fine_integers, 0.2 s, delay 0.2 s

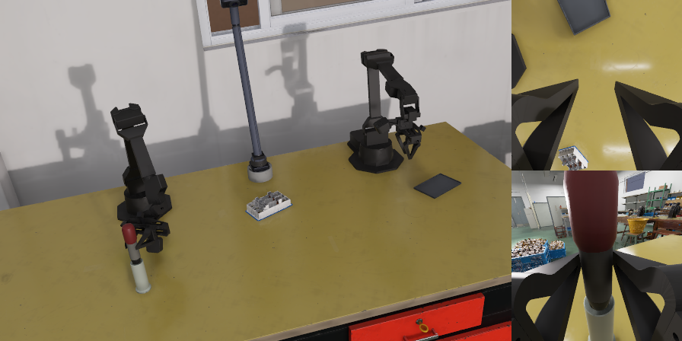R 523 -497 160, 89 -46 -2, -46 -89 0, 31. L 366 446 186, 0 0 -100, 100 -10 0, 40. Camera 1875 -343 1095, -86 15 -49, 23 97 -10
52257,-49726,16012,19737,-4752,19391,3122,36560,44629,18562,23274,21094,-9,3968

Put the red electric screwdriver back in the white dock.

52298,-49721,15846,19772,-4734,19465,2079,36559,44633,18561,23279,21088,-46,3968
